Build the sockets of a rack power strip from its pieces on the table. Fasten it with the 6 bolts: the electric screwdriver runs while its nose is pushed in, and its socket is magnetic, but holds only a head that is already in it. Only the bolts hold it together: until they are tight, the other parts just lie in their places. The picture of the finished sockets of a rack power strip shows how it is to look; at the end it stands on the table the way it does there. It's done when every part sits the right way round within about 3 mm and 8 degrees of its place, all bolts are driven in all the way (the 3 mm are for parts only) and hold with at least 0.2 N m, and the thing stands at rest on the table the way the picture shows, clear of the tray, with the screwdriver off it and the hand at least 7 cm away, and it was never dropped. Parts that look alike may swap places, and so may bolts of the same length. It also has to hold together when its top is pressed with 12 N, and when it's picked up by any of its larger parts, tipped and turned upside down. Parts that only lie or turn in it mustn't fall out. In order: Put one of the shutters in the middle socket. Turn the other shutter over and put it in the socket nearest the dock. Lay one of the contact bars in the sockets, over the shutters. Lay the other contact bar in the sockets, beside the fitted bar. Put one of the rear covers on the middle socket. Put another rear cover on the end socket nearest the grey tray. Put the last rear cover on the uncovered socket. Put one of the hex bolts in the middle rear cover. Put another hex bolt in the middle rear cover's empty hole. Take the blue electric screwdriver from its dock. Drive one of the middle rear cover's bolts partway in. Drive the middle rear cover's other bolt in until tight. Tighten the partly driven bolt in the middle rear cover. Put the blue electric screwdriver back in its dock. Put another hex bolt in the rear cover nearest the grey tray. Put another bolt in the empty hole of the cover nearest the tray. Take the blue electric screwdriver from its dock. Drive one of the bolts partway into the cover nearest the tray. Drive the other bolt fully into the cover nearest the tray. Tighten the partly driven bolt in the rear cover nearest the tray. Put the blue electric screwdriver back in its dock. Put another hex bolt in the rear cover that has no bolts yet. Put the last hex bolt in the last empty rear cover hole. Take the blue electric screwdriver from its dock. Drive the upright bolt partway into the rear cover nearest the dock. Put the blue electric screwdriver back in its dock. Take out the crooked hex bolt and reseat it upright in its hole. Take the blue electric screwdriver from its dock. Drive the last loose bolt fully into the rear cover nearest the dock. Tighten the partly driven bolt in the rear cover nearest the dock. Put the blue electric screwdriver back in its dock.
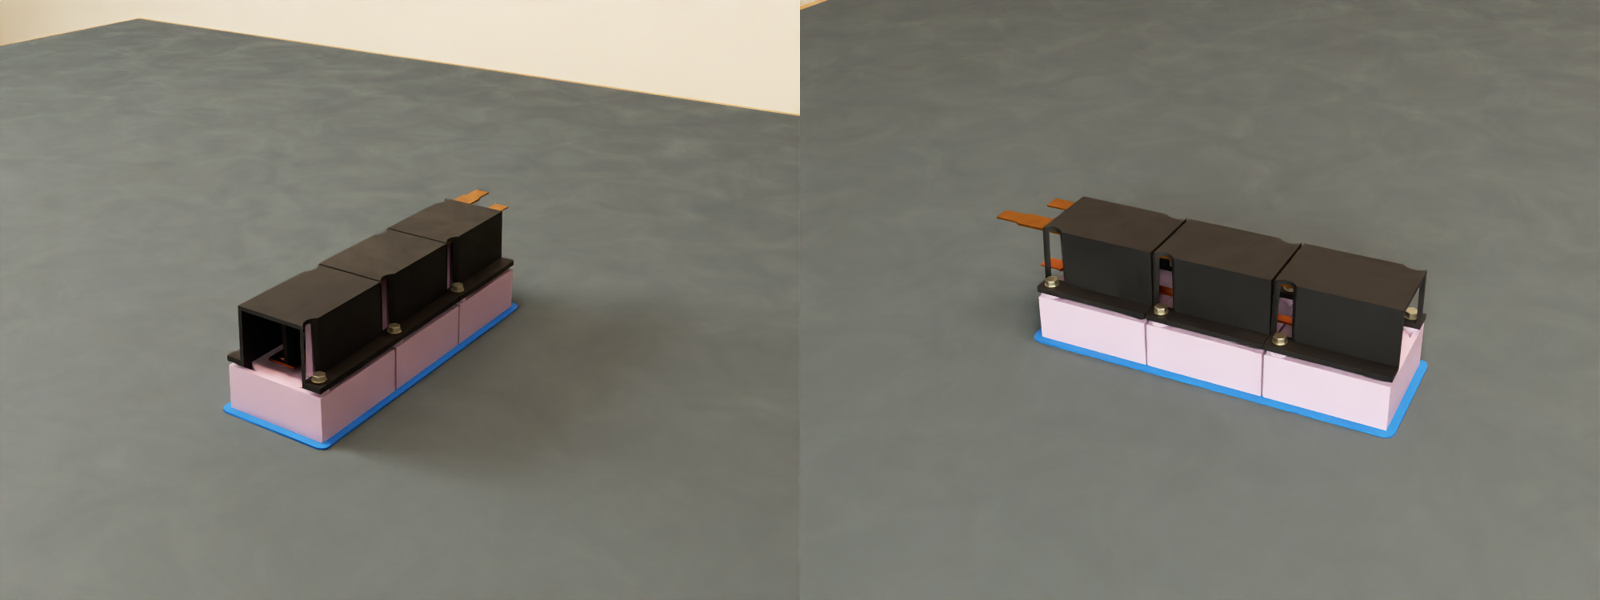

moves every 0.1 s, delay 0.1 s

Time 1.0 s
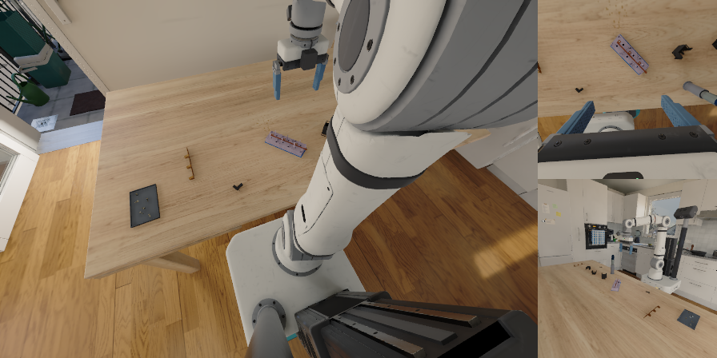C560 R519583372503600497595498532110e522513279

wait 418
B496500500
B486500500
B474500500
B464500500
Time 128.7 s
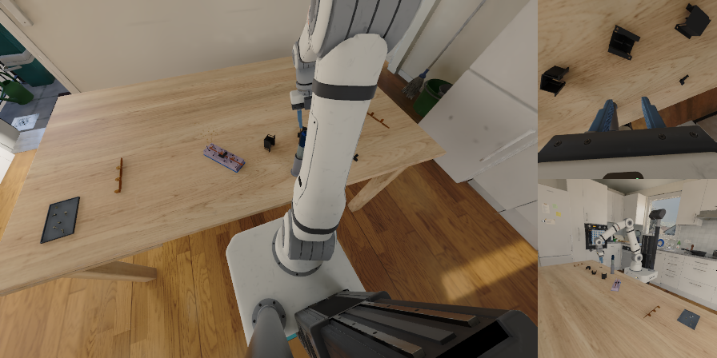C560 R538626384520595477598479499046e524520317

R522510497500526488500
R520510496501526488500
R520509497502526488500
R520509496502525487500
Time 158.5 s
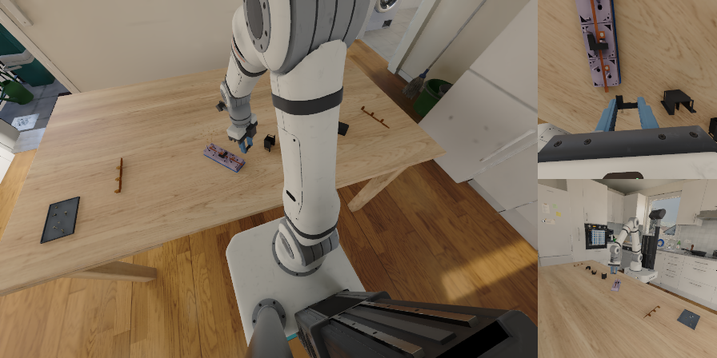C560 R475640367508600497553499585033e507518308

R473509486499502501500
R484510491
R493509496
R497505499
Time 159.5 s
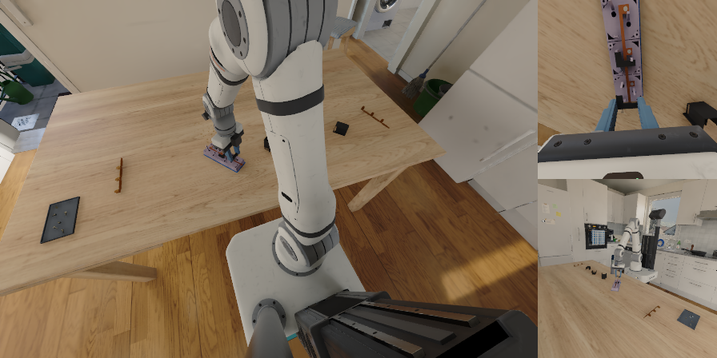C560 R465644362507600495555500583033e501520310

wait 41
R500501500
R500502500
R500505500
R500508500
R499510501500500499500
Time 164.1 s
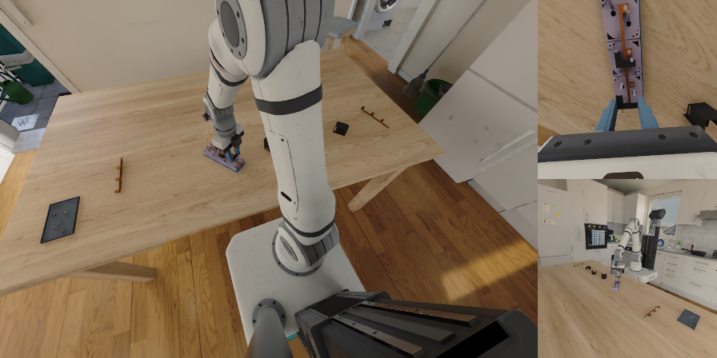C560 R464646362507600495555500583033e500520311

R499510501
R499509500
R500508500
R500506500
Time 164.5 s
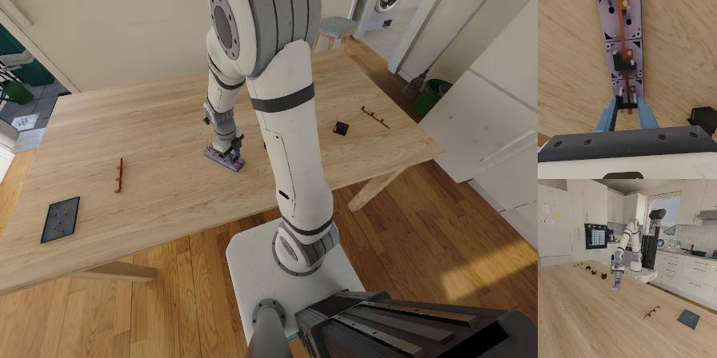C560 R464650362508600495555500583033e498522313

R500504500
hold
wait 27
R500500501
R500501503500500501500
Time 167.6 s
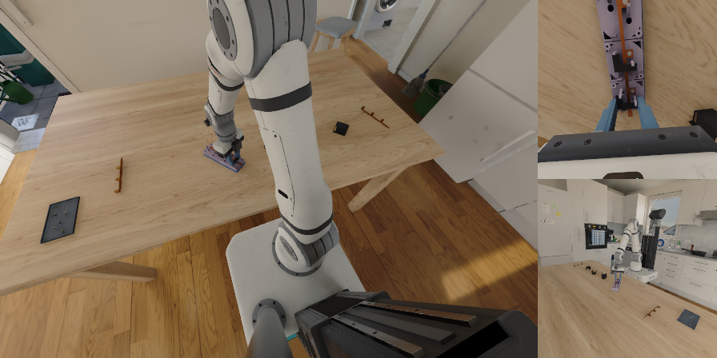C560 R464652362508600495555500583033e497523315

R500502503
hold
hold
hold
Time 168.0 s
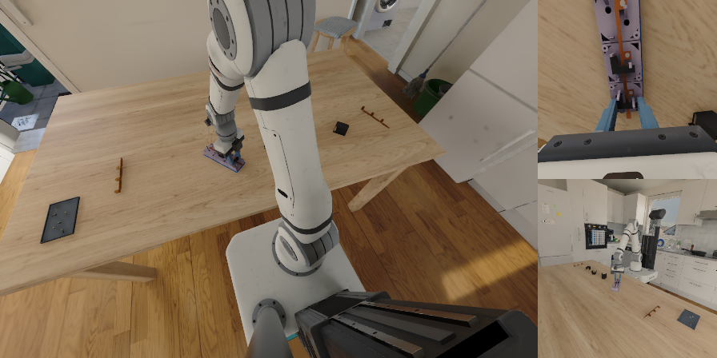C560 R464652363507600495555500583033e497523315

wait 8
R500502500
R500504500500501500500
R499504500
hold
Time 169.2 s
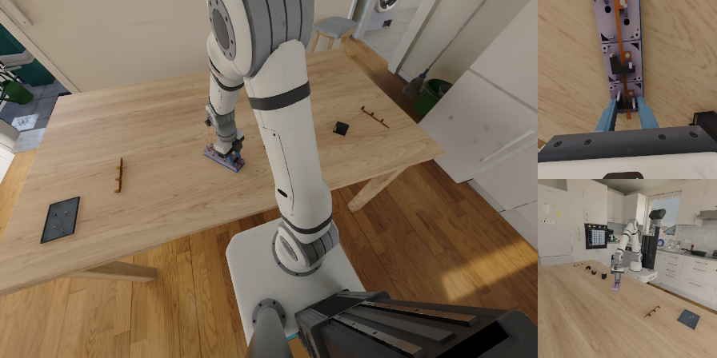C560 R464653363507600495555500583033e497523316

R500500500
hold
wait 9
R500500500500500500514
R500500500500500500510
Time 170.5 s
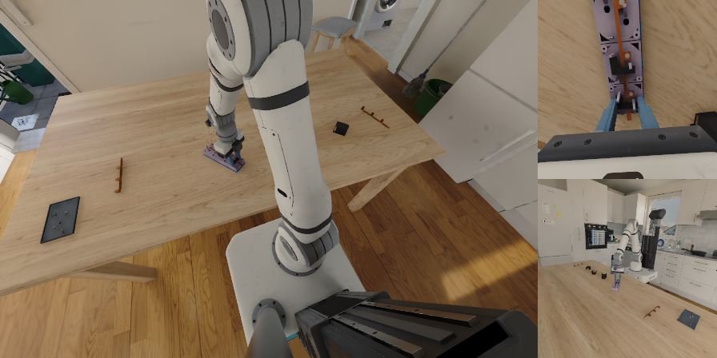C560 R464653363507600495556500583033e497524316

hold
hold
hold
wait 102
R500498500
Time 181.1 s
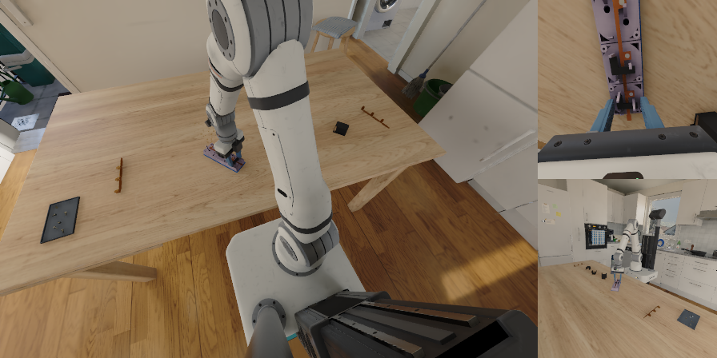C560 R464653363507600495556500583043e497524316

R500495500
R500489500
R500483499
R498478499
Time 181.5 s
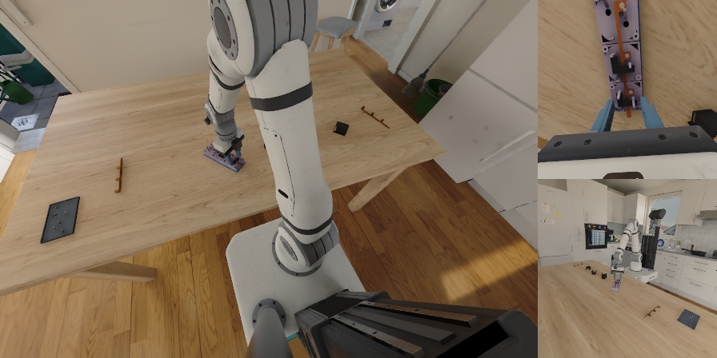C560 R464650363507600495556500583043e498523315

R495474500500501500496
R486478499500503500500
R475485498500505500500
R464494497500506500496
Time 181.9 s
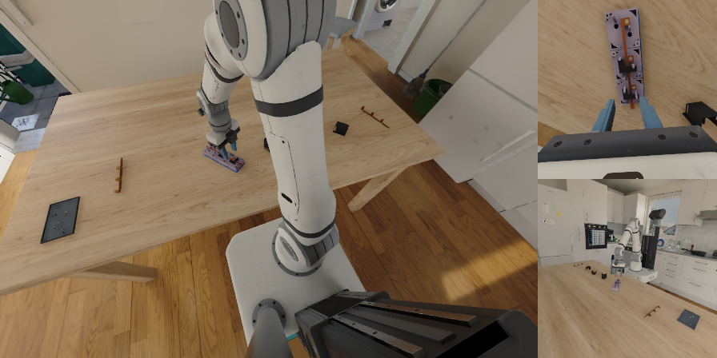C560 R460641363507600495558500581039e500520309

R456500497501508500496
R451504497501509501496
R449505497500509501496
R448505497500509501496
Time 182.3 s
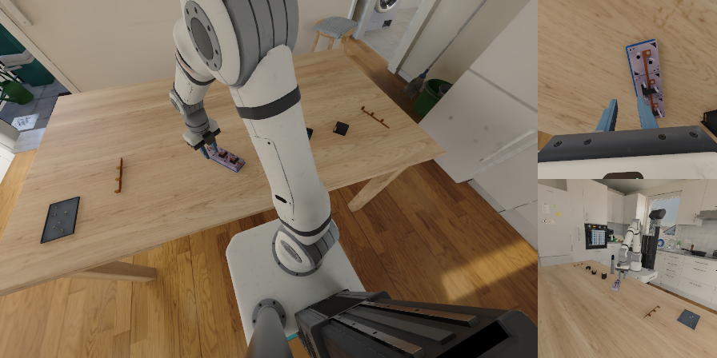C560 R441641362506600496567499574031e492523311

R448506496501509500496
R449506496501509500496
R449506496501508501496
R449506496501508501496
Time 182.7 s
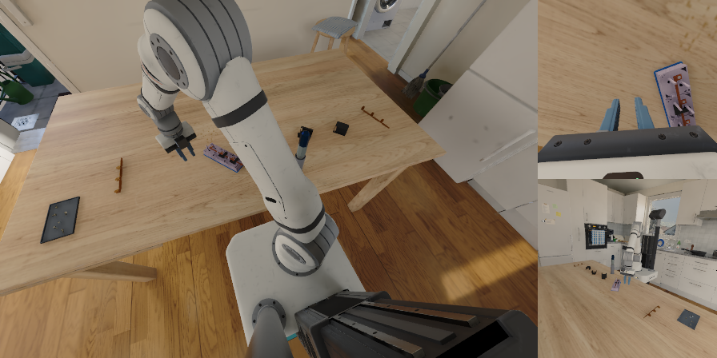C560 R419643360506600496577498564023e479530314

R450506497501509501496
R450505498500509501497
R449505497500509501500
R449505497501509501500
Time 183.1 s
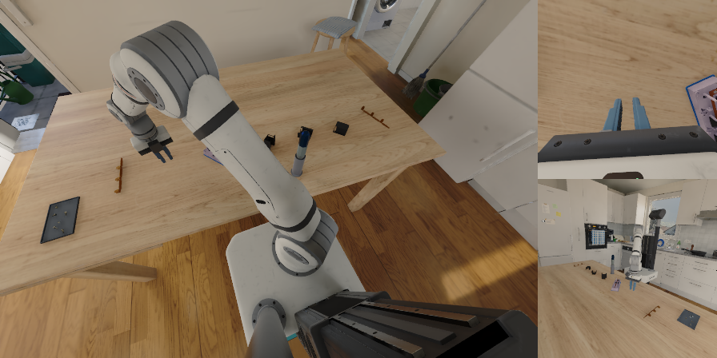C560 R398645359505600496584498554017e466538316

R450506498501509501500
R451506497501509501500
R450506495501509501500
R452505495501508501500
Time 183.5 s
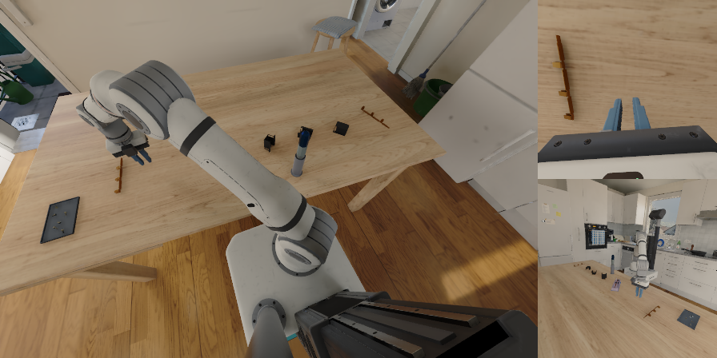C560 R376648358504600497591498542017e453551317

R455505497501507501500
R464504498500506501500
R476503498500504501500
R488501499500503501500
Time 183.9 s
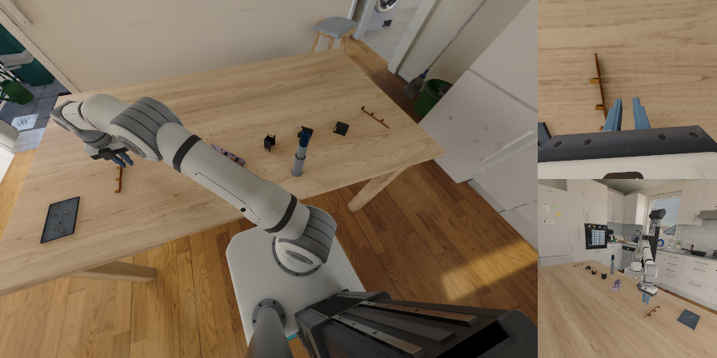C560 R360650357503600497594498533017e442567317

hold
R499500500
hold
hold
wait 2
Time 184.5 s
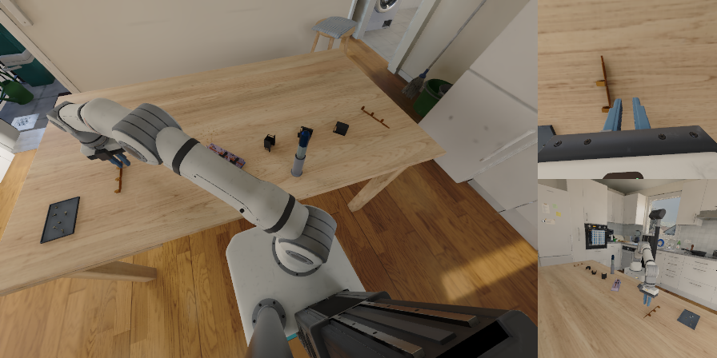C560 R357650357502600497595499531017e440570317

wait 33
R499500500
R497501499
R493502497
R489504495
R486506494
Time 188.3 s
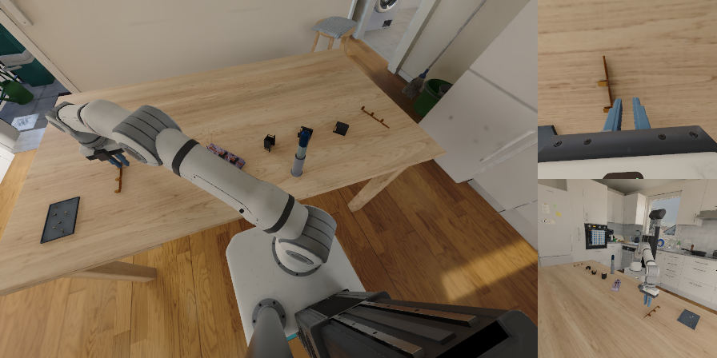C560 R356650356502600497595499531017e439572317

R486508494
R488510495
R491511496
R494511497
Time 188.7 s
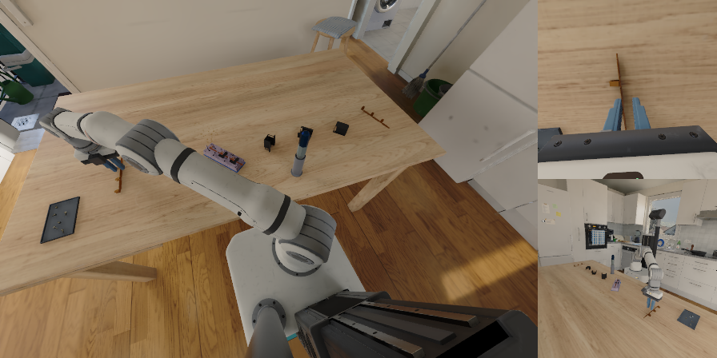C560 R350654354502600497595499531017e435580316

R497511498
R499509499
R500506500
R500503500
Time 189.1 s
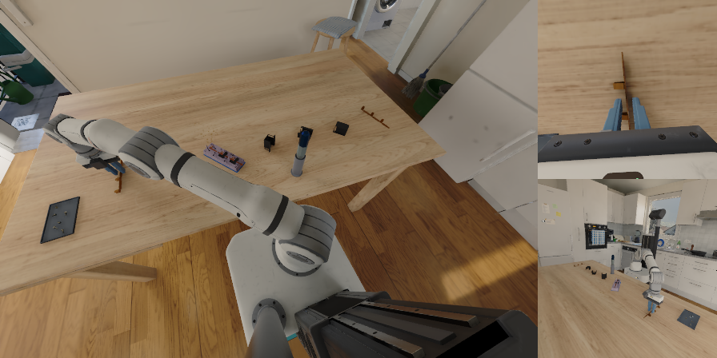C560 R349658353502600497595499531017e434584316

hold
R500500500500500500495
hold
R500499500500500500495
